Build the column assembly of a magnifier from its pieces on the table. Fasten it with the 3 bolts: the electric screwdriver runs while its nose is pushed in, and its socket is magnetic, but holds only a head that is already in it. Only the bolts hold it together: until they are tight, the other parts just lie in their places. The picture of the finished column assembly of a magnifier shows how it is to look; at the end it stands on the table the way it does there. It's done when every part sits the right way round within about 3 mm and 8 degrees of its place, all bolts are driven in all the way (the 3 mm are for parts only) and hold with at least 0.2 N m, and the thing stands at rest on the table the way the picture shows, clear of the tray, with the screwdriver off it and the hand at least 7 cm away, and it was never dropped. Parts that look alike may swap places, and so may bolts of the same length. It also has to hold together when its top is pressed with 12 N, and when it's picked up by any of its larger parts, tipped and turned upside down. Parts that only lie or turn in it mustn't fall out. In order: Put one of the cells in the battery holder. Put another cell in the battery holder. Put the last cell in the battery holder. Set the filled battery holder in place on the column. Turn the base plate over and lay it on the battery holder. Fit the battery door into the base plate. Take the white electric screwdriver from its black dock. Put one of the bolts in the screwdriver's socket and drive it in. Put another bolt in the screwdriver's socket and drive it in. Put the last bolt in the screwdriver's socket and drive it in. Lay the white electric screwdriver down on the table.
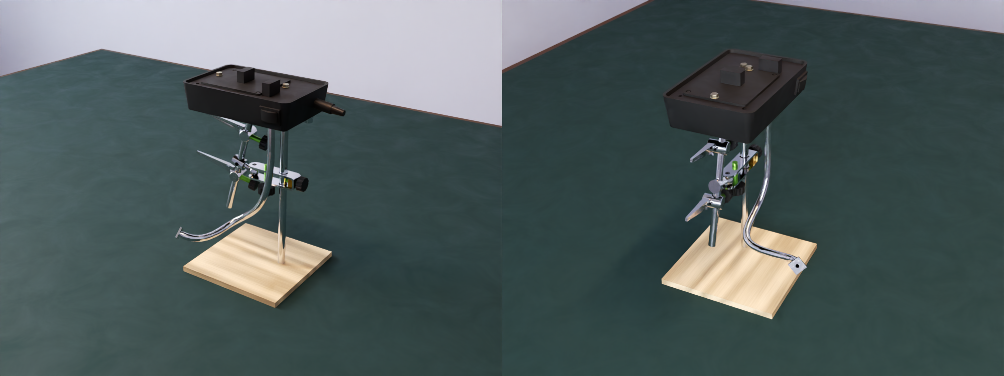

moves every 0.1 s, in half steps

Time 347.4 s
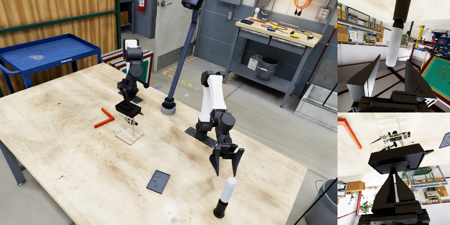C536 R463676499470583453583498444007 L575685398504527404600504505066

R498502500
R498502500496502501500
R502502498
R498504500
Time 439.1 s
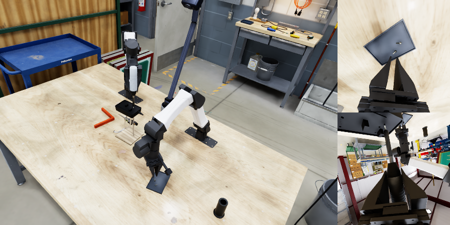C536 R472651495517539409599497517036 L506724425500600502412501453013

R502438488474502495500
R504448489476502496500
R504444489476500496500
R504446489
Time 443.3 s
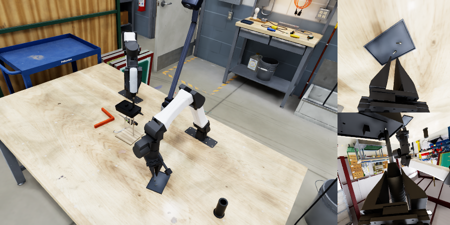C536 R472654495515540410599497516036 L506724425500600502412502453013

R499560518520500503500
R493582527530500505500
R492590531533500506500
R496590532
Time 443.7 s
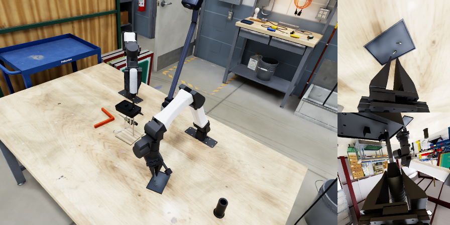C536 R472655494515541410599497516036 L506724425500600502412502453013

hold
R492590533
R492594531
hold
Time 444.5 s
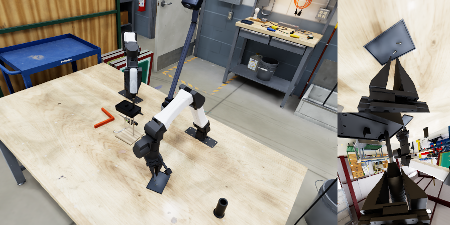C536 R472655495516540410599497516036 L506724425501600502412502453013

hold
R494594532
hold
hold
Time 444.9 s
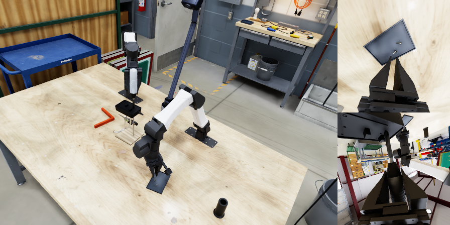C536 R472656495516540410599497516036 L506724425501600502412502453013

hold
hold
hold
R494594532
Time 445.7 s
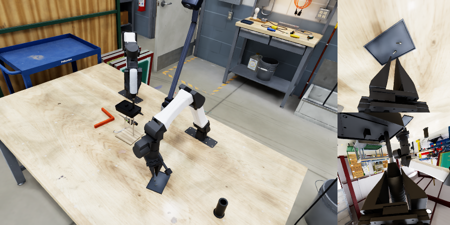C536 R472656495516540410599497516036 L506724425501600502412502453013

hold
R494594532
hold
hold
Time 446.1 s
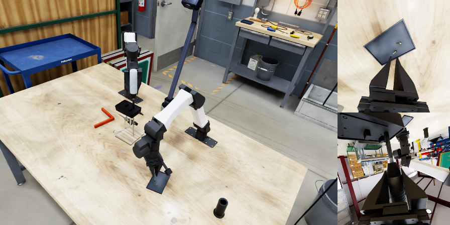C536 R472656495516540410599497516036 L506724425501600502412502453013

hold
hold
R494594532
hold
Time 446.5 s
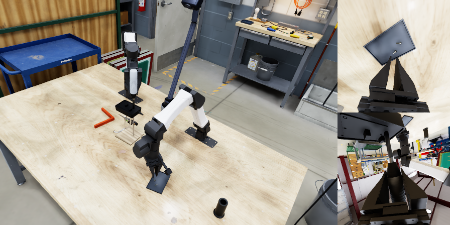C536 R472656495516540410599497516036 L506724425501600502412502453013

hold
hold
hold
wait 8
R495572526530502503500
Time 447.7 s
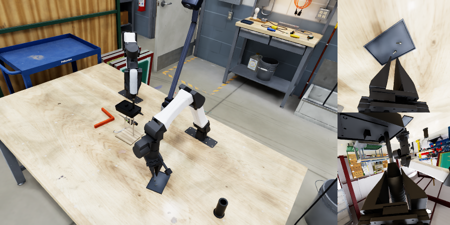C536 R472656495516540410599497516036 L506724425501600502412502453013

R497546518520502501500
R497522508510500500500
R498496498500500500500
R503466494490500498500
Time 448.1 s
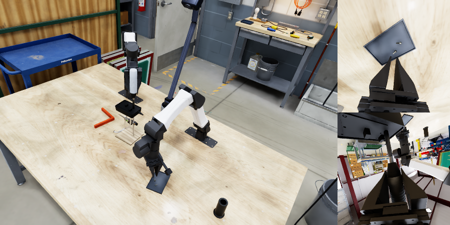C536 R472655495516538409599497516036 L506724425501600502412502453013

R502436490481500495500
R500406486471500493500
R505378483461500493500
R505368481459500493500
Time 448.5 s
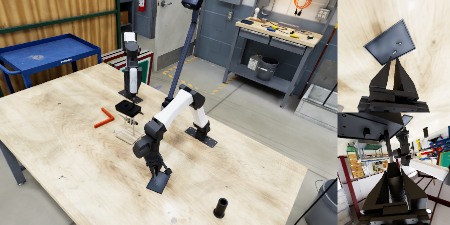C536 R472654495516538409599497516036 L506724425501600502412502453013

R501366480461500493500
R503366484465500494500
R504368490467498494500
R500372488465500494500
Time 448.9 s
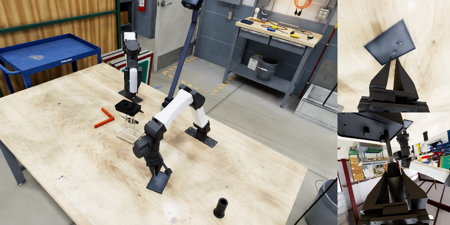C536 R471654495515545412599497515036 L506724425501600502412502453013

hold
hold
hold
hold
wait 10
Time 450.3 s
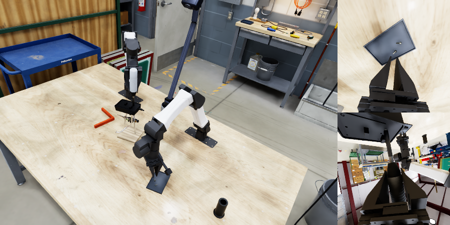C536 R472654496515548413599497516036 L506724425501600502412502453013

hold
hold
hold
hold
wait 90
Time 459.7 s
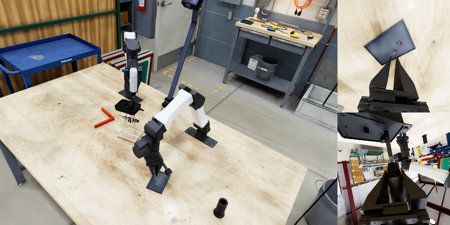C536 R472654496515548413599497516036 L506724425501600502412502453013

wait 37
R504370476451500491500
R504364478449500491500
R504364478
R508372479449500491500
R510376479
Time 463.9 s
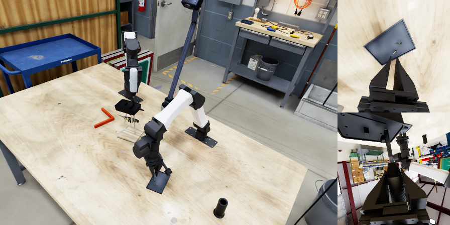C536 R472654496515547413599497516036 L506724425501600502412502453013

R510380479451498491500
R507384481
R505390485
R504406489
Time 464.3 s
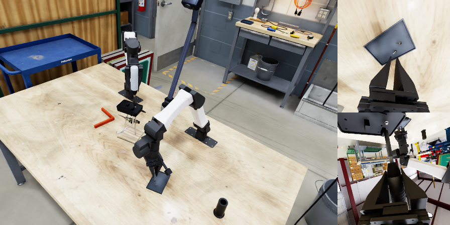C536 R473650496517541410599497517036 L506724425501600502412502453013

R504430489
R506446491
R508448491
R508444491474498495500
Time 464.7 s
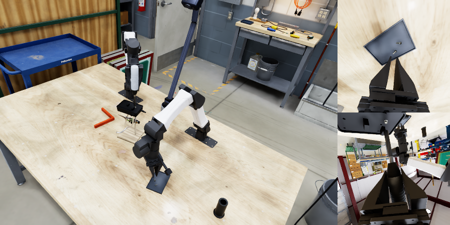C536 R474651496517539410599497517036 L506724425501600502412502453013

R506436491
R506432491
R506430491
R508432491471498493500
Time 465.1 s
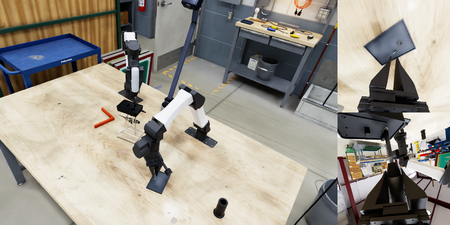C536 R474654497517540410598497518036 L506724425501600502412502453013

R508434491
R506434491
R506436491
R506438491
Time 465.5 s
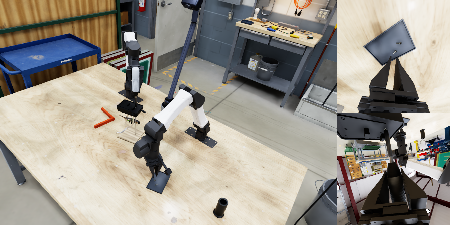C536 R474654497518539410598497518036 L506724425501600502412502453013

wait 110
L500504500
hold
hold
hold
hold
hold
hold
hold
hold
hold
hold
hold
R502432488
R502426488
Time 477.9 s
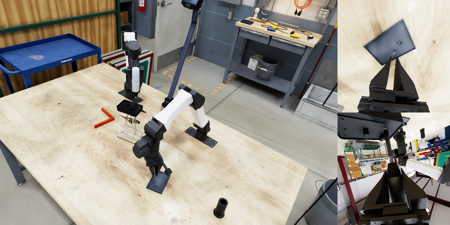C536 R474654497518538409598497518036 L506724425501600502412502453013

R504420489475500494500
R504414487
R504406487
R504400489
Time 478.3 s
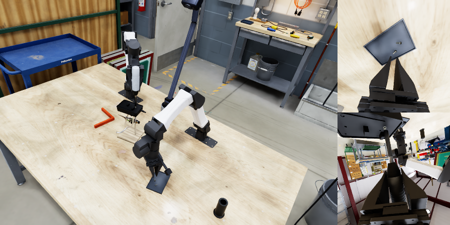C536 R474652498518540410598497518036 L506724425501600502412502453013

R502398488472500495500
R502400488
R500410486472500495500
hold
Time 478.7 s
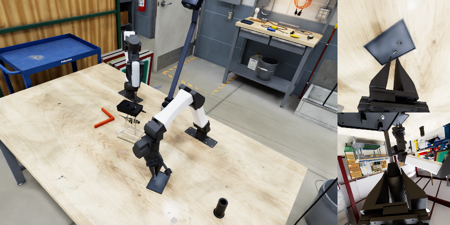C536 R474647498518539410598497518036 L506724425501600502412502453013

R502428488
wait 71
L502506498
L505510497
L504516499500500498500
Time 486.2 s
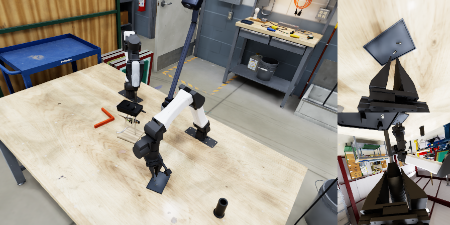C536 R474647498518539410598497518036 L506725425501600502412502453013

L504520499
L505524497
L505524497
L505522497
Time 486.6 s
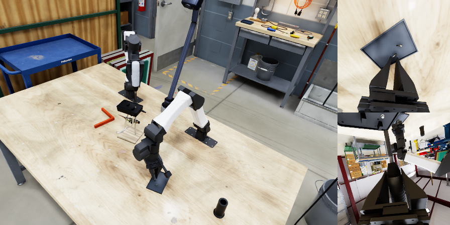C536 R474647498518539410598497518036 L506728424501600502412502453013

L504516499
L504512499
L504514499500500498487
hold
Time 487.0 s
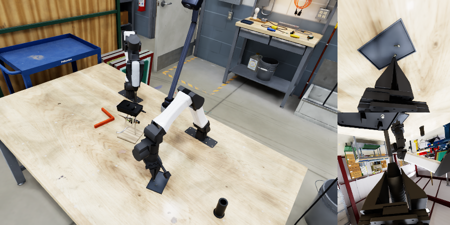C536 R474647498518539410598497518036 L505728424500600501412500453000

hold
L513516504
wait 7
L513516504503498496514
L513516504503498496513
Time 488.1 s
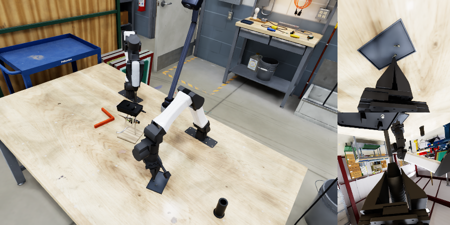C536 R474647498518539410598497518036 L505728424499600501412500453007

L513518504503498494500
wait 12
L511508504
L511498504
L510486500503498496500
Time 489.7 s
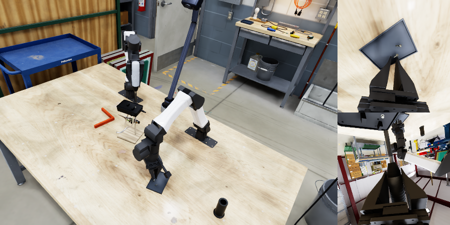C536 R474647498518539410598497518036 L506728425501600502412501453013

L505470497500500498504
L501466494498500500500
L503470494498500502497
L503484496498500500500
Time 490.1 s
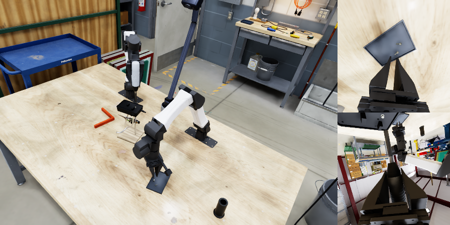C536 R474647498518539410598497518036 L506724424501600503412502453014

L502500498
L503504496
L505502497500498500500
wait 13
L500500500500500500500
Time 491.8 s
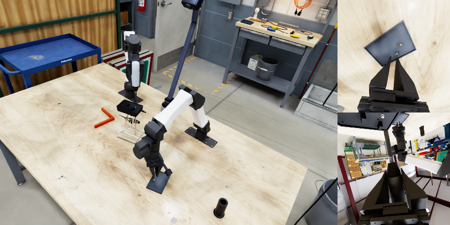C536 R474647498518539410598497518036 L506724424501600502412502453014

L498504500500504500500
L498510500500506500500
L496516499502508500500
L496518501502510500500
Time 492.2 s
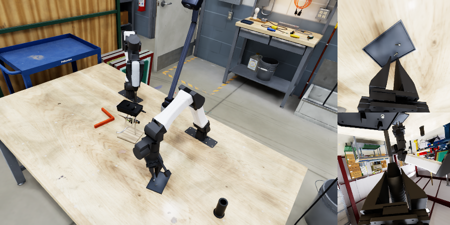C536 R474647498518539410598497518036 L505726424501600502410502457014

L496520501502510500500
L498522502500508500500
L493520503500506500500
L498518502
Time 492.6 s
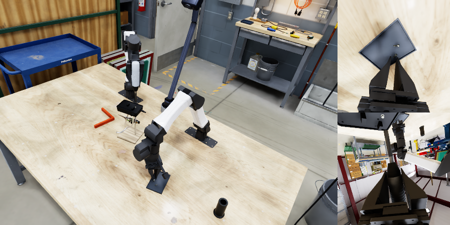C536 R474647498518539410598497518036 L505729424501600502408501461014

L500514502
L500514502502502500486
hold
hold
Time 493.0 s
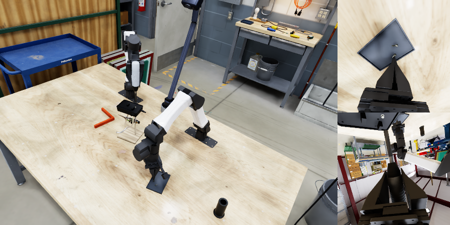C536 R474647498518539410598497518036 L505728424500600502408500461000

hold
hold
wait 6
L503514505503500496514
L508516503503498496513
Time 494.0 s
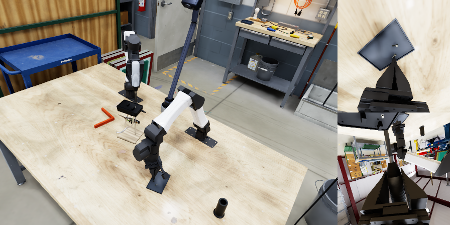C536 R474647498518539410598497518036 L504728424500600502408501462007

L510514500
hold
hold
hold
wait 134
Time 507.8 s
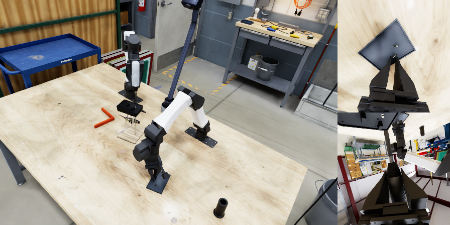C536 R474647498518539410598497518036 L505729424500600502408501461013

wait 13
L504512501
L502502498500498498500
L501496494500498500500
L504496490500496500500
L502498488
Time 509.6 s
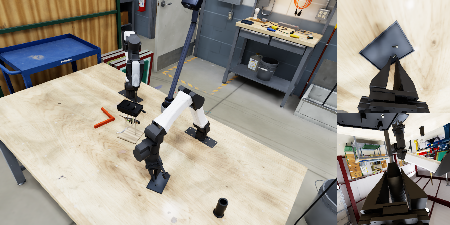C536 R474647498518539410598497518036 L505728423500600501409501460013

L502500486500496498500
L503502484
L503504484500496500500
L502508488
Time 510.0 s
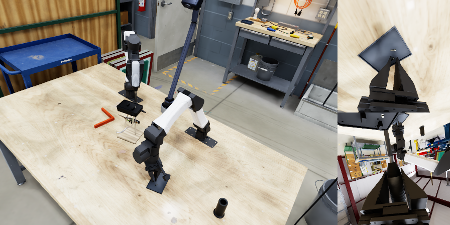C536 R474647498518539410598497518036 L506728420500600501409501458013

L505514495502498498500
L504514499
L504510499
L502508498
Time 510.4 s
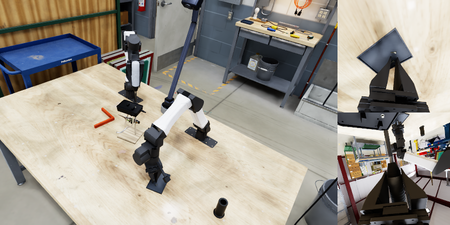C536 R474647498518539410598497518036 L506729420501600502410502457013

hold
L502506500500500500487
hold
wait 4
L502506500
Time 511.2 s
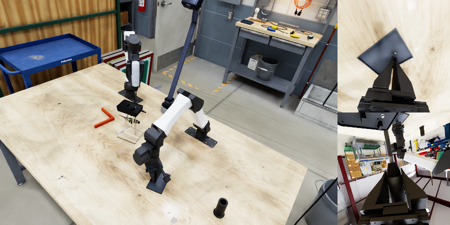C536 R474647498518539410598497518036 L506729420501600502409502458005

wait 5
L500504500
L500500502502500500500
L502492500502494500500
L502484498500488502500
L507484495498476502500
L510490504500466500500
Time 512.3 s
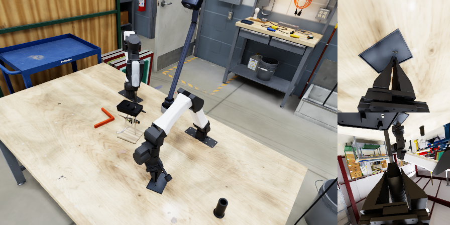C536 R474647498518539410598497518036 L507728420501600502413502450005

L513492506500456500500
L515496507500448500500
L515500509500444498500
L515500509500446498500
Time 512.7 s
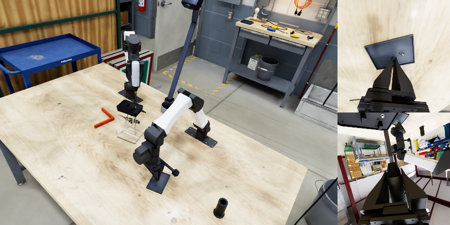C536 R474647498518539410598497518036 L510727422501600502435502424005

L513504508500454498500
L511510508500464498500
L507514507500476498500
L504514503500486500500
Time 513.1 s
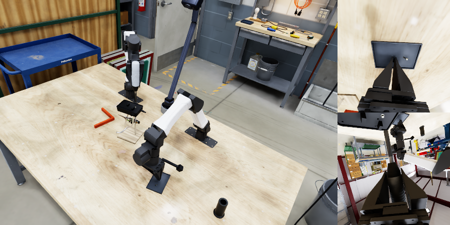C536 R474647498518539410598497518036 L511728423501600502456502410005

L504512501
L504512501
hold
hold
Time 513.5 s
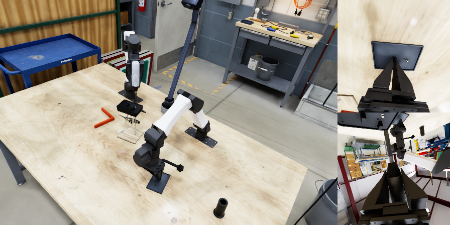C536 R474647498518539410598497518036 L511729424500600502458502409005

hold
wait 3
L502508500502498498514
L502506498502498498508
hold
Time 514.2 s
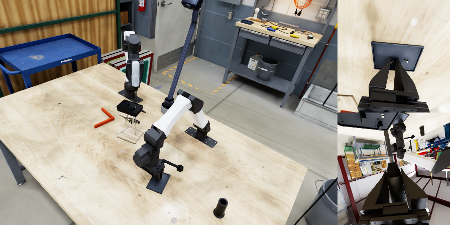C536 R474647498518539410598497518036 L512729424501600503458503409013

L502502498
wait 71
L500498500500500500500
L498490500498502500500
L500484500500506500500
L497478504500514502500
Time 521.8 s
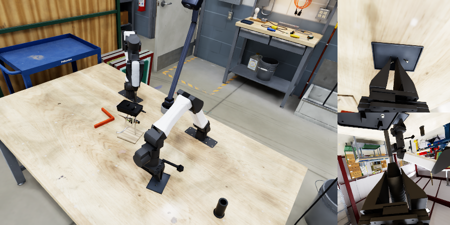C536 R474647498518539410598497518036 L511729424501600503456503410013

L495474505500524502500
L490476508498538502500
L490482512500548502500
L489488514500552502500
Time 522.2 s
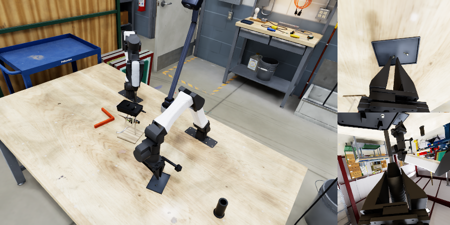C536 R474647498518539410598497518036 L510725425501600502437502422013

L490490510500548500500
L490492508500538500500
L495492507500526502500
hold
